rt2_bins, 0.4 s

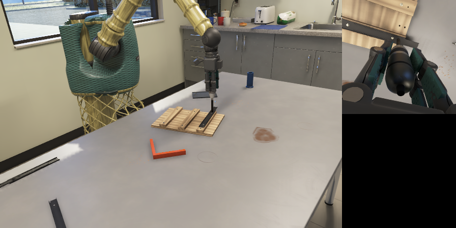R 731 -444 925, 2 2 -100, 21 98 2, 33. Base. Camera 831 -1717 1374, -22 88 -42, 98 21 -6

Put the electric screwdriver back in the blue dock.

0 128 128 133 127 128 134 203 128 128 128
